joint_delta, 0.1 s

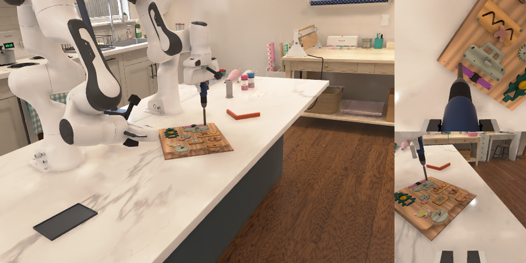R joints -30 7 9 149 75 78 -156, 462 -321 185, 21 94 -27, 98 -22 0, 13. L joints -8 -22 40 160 22 39 1, 384 181 196, 1 0 -100, -21 -98 0, 34. Camera 1167 -1151 567, -50 80 -35, 86 51 -6

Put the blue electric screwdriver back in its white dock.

L505491496501504506498490
